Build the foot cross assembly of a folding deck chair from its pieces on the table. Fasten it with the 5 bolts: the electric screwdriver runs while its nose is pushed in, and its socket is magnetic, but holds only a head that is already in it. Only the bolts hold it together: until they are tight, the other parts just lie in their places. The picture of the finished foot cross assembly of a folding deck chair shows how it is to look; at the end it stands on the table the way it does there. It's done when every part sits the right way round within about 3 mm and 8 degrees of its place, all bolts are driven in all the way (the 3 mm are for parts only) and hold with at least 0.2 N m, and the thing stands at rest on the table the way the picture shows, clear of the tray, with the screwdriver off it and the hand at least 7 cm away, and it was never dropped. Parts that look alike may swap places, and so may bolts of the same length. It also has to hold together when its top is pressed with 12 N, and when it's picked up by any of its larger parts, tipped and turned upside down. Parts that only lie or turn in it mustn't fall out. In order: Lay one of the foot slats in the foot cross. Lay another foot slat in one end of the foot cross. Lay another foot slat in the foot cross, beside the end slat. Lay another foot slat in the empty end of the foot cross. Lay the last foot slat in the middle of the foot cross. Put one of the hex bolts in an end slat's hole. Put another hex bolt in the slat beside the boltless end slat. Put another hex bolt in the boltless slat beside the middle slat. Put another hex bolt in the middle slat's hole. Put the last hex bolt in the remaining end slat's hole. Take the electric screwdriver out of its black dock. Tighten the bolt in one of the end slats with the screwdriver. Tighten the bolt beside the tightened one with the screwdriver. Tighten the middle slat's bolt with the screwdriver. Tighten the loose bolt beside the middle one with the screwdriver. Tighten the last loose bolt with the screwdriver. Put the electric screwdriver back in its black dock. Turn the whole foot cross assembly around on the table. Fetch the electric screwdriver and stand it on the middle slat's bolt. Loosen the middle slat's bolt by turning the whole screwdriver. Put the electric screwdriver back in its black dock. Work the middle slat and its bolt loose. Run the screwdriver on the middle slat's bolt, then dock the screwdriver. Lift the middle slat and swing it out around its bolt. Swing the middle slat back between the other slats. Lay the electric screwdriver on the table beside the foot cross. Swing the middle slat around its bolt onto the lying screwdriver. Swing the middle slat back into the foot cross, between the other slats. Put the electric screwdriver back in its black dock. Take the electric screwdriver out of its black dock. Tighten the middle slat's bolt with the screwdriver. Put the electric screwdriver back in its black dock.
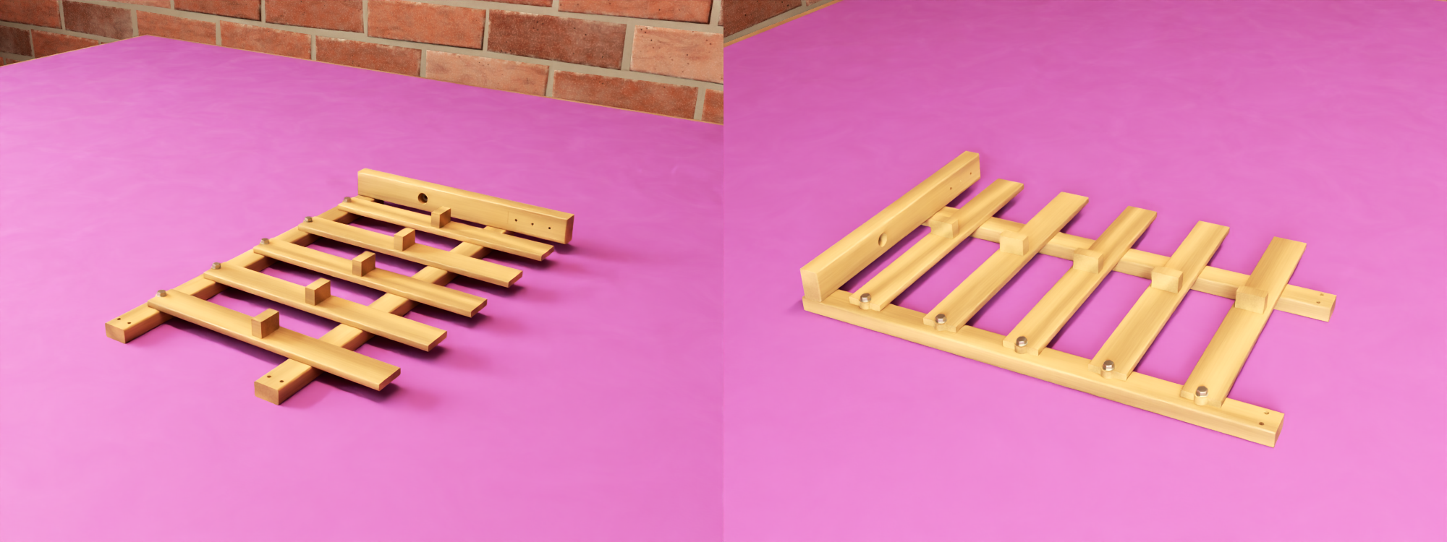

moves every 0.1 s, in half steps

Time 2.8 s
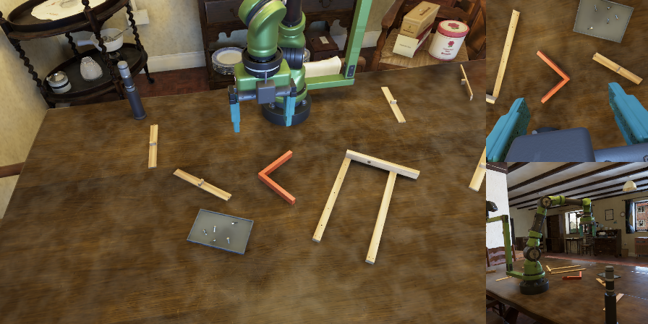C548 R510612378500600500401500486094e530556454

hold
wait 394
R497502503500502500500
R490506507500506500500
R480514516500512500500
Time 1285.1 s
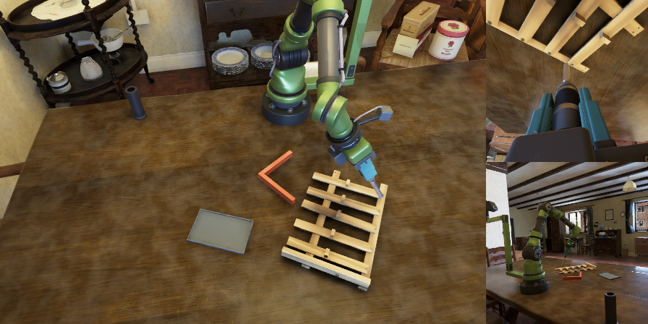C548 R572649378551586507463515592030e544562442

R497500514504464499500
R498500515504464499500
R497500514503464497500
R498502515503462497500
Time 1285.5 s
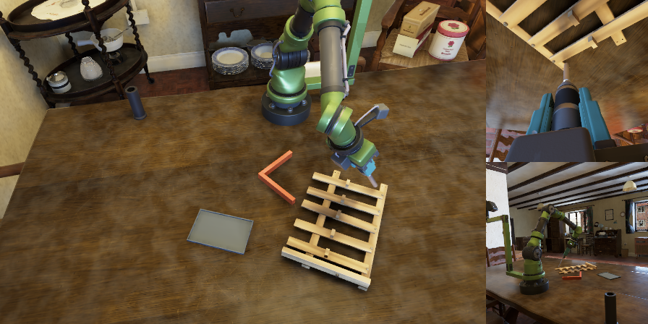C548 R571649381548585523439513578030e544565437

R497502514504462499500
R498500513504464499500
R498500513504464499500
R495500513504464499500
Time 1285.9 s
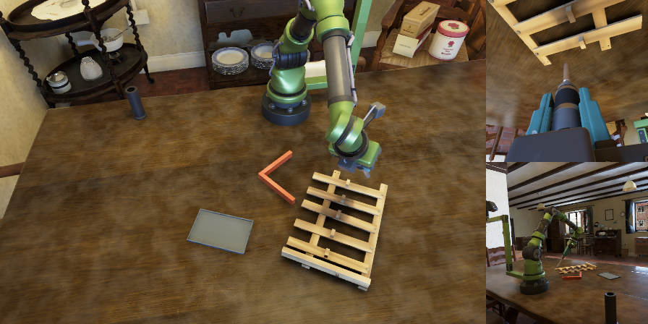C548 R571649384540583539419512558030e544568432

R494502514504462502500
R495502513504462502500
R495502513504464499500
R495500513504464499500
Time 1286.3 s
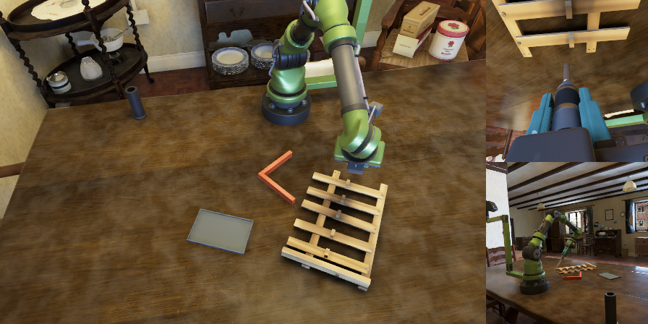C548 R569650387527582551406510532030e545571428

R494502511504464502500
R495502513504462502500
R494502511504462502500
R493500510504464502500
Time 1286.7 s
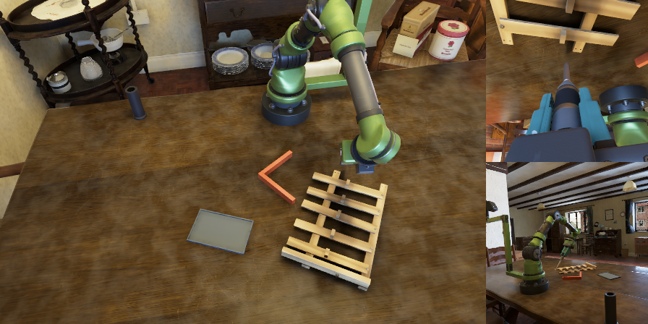C548 R568651390510580559400509504030e546574426

R494500508504464502500
R495502510504462502500
R495502510503462503500
R493502510503464503500
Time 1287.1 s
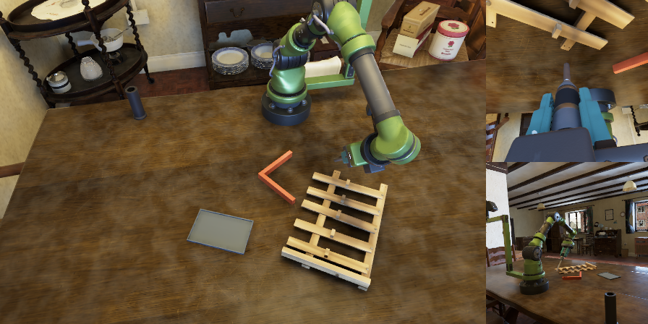C548 R567651392491579561403508476030e549575425

R491502508503464503500
R494500508503462503500
R496500507503462503500
R494500505503464503500
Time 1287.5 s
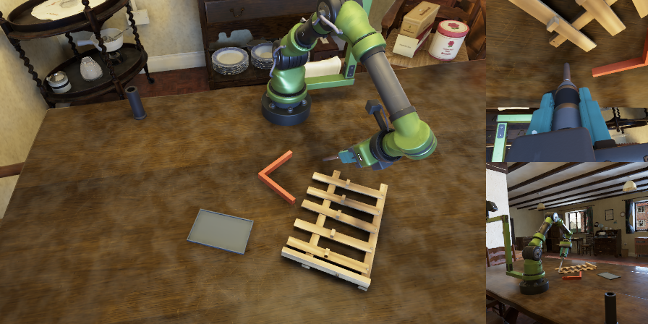C548 R565651393472577557414506449030e552575426

R494500505504464504500
R494500505501462504500
R493502504501462504500
R493502504501464504500
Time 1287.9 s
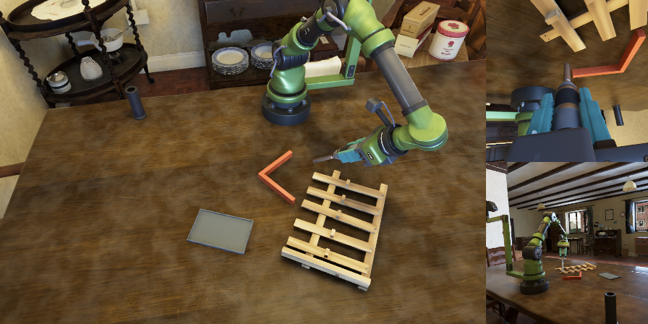C548 R563652394455575547432505427030e555574428

R494500505501464504500
R496500504501462504500
R497500503501462504500
R497500503501464504500
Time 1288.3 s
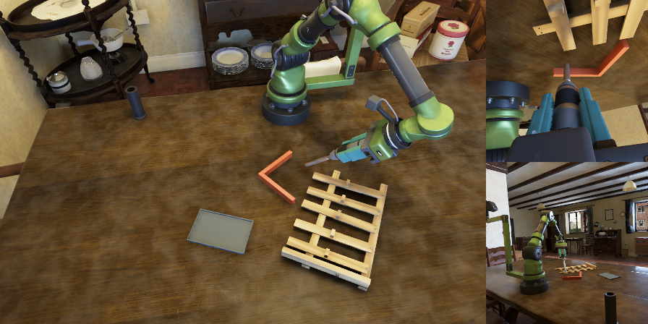C548 R562652395440573533456504411030e558571432

R497500503501464504500
R498500504498464504500
R497498503498462504500
R497498503500462506500
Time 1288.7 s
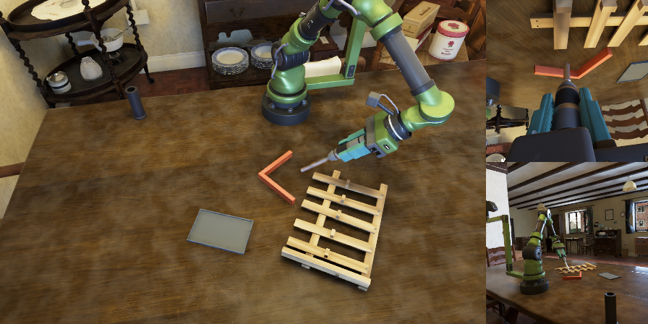C548 R562652396431571514483502402030e558568437

R500500503501464504500
R499502501500464503500
R500502500497462503500
R501502501498462504500
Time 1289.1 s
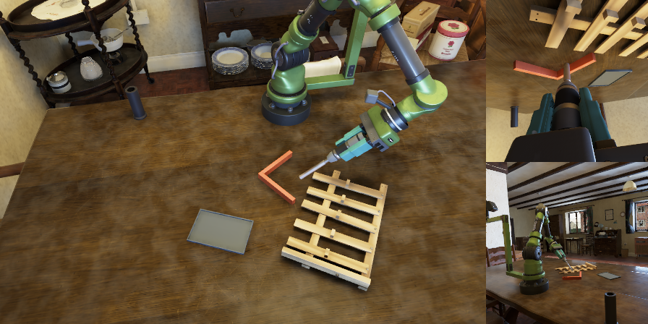C548 R561653396429570493512502401030e558565442

R501500501498464504500
R500500500497464503500
R501500501497462503500
R503500503498462504500
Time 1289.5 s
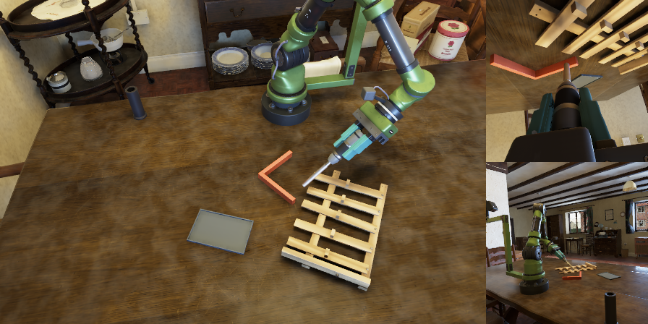C548 R562653396432568471540501408030e556561448

R503500503498466504500
R503500503497470503500
R503504503497476503500
R503510503499484501500
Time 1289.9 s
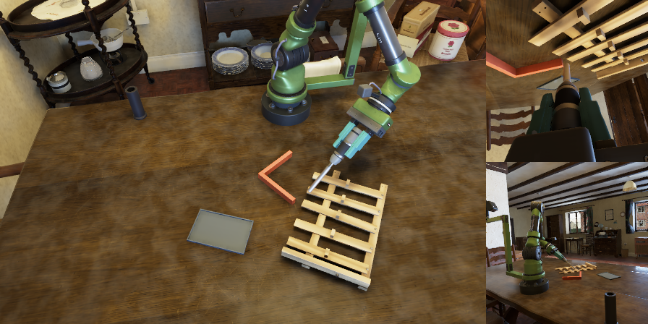C548 R562654397439565455560500420030e554559453

R501516501500490500500
R500518500
R500516500
R500512500
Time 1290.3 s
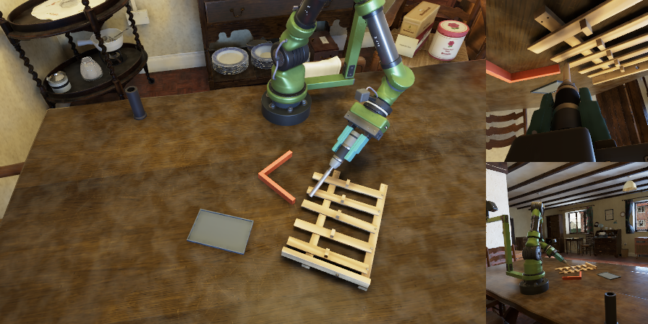C548 R562658397441565452564500423030e555560451

hold
hold
hold
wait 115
R503502500
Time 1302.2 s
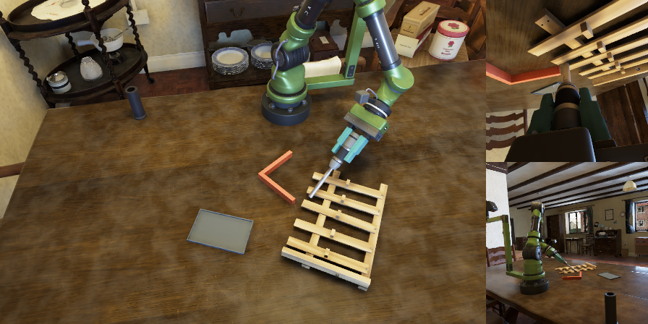C548 R562658397441565452563500423030e555560451

R503504500499500501500
R503504500
R500504500
R496504498
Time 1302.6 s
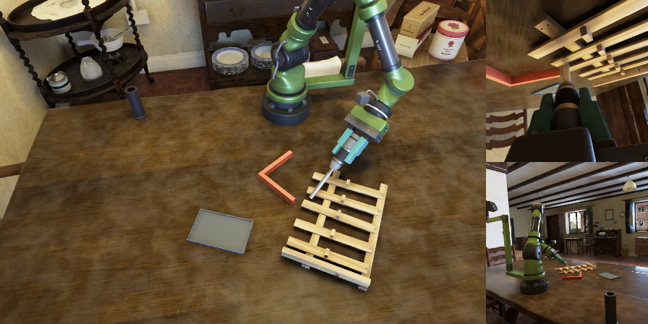C548 R563660397441565452564500423030e556561450

R493506496
R493506496
R494504497
R496504498
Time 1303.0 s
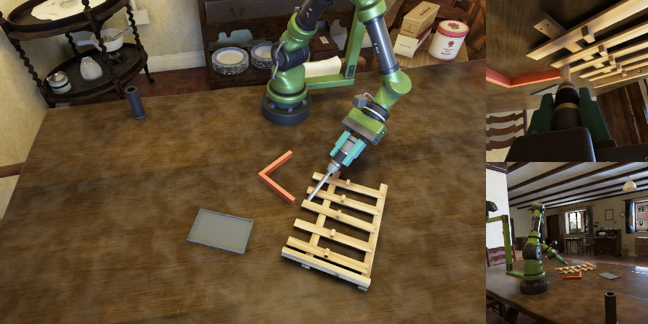C548 R561661396441565452563500423030e556561449

R496504498
R499504499
R500504500499500501500
hold
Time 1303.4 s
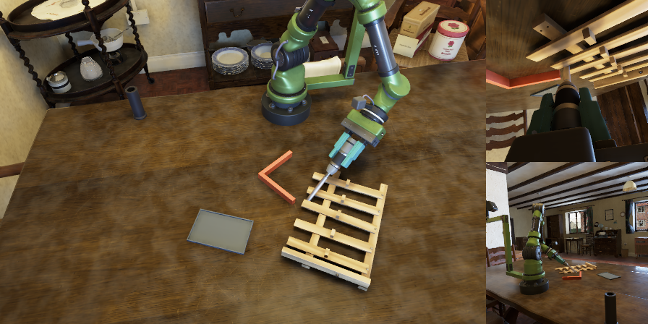C548 R561662396441564451563500423030e557562448

R500500500499498501500
R500500500
hold
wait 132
R500500500
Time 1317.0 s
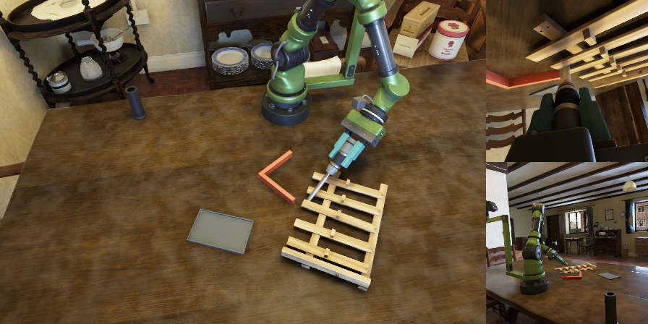C548 R561662396441564451564500423030e557562448

R501502501499500501500
R500504503497498503500
R500504503497498503500
R500504503497498503500
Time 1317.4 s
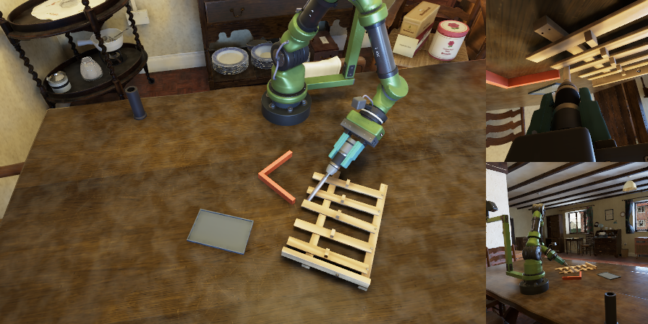C548 R561663396440561448565499424030e558562448

R500504503498498504500
R499504501498498504500
R500504500497500503500
hold
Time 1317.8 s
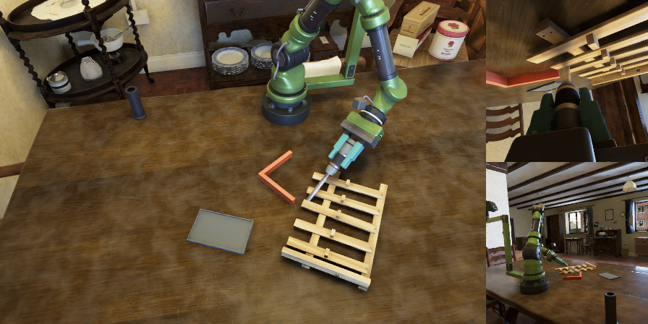C548 R561664397439559447566500425030e560563447

R500502500499500501500
hold
hold
hold
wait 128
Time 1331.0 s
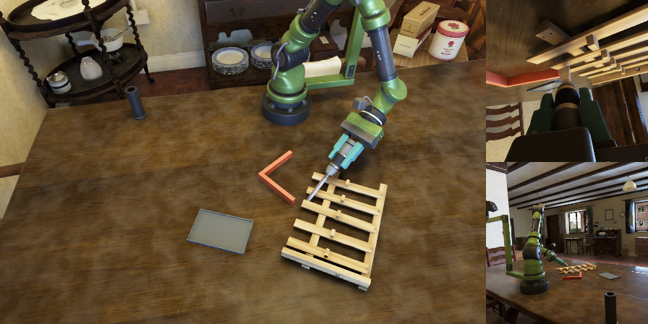C548 R561664397439558446566500425030e561564446

R500502500500498500500
R497504500
R497504500499498501500
R497506500499498501500
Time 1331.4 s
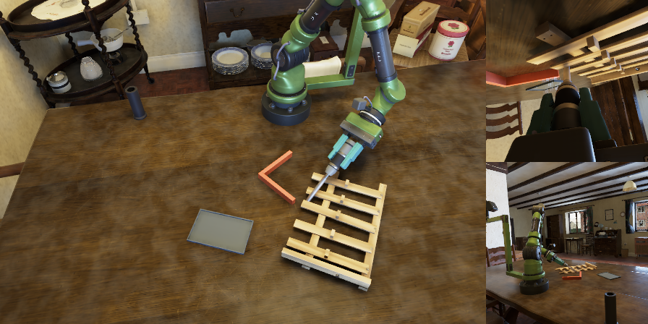C548 R561664397439556445567500425030e561564446

hold
R500506500499500501500
R500506500
R500506500500498500500
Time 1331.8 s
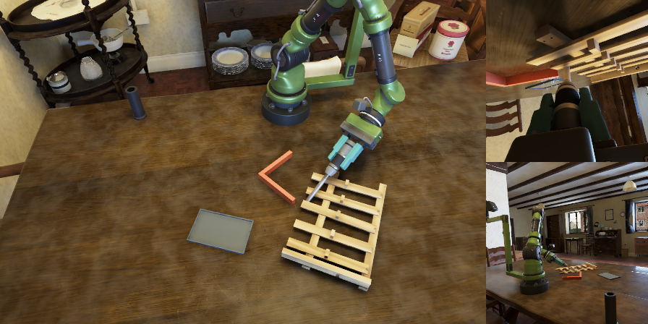C548 R561665397438555444567499425030e563565445

hold
hold
hold
hold
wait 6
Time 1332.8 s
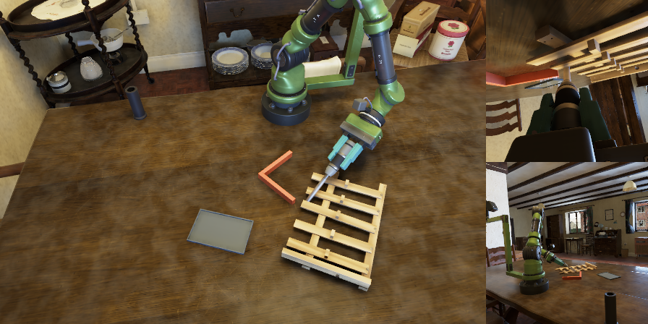C548 R561665397438554444567500426030e563565445

hold
hold
hold
hold
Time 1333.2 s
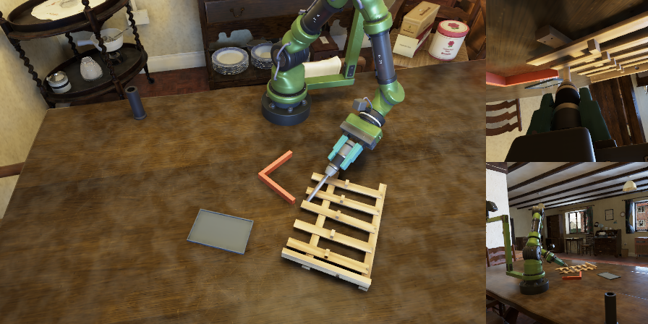C548 R561665397438554444567500426030e563565445

hold
hold
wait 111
R499504499
R497506500500498500500
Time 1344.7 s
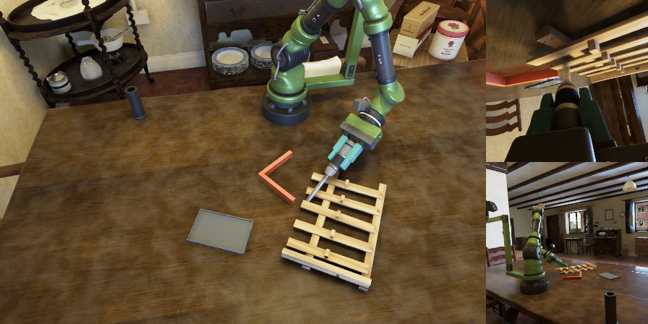C548 R561665397438554443567500426030e563565445

R497506500500496500500
R497506500500496500500
R500506500499498501500
R500508500
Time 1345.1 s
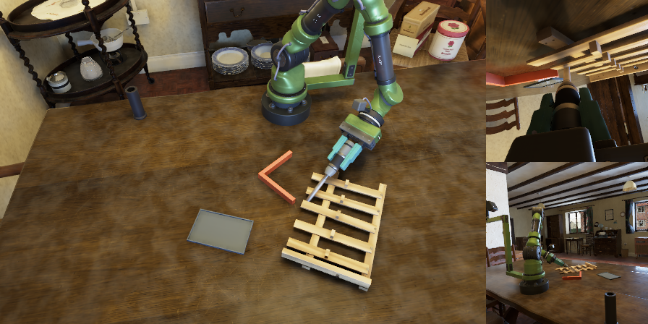C548 R560666397438553442568500427030e564566445

R500508500499498501500
hold
R499506501
hold
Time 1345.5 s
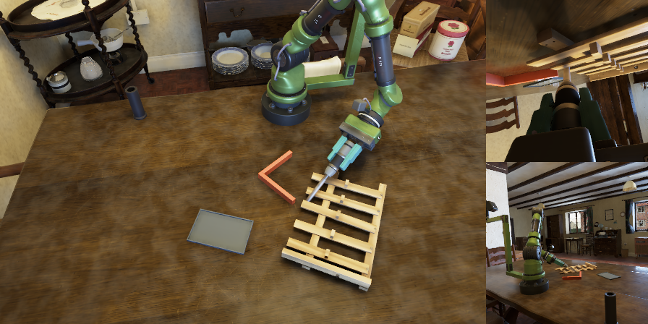C548 R560666397438552441568499427030e565566445

hold
hold
hold
hold
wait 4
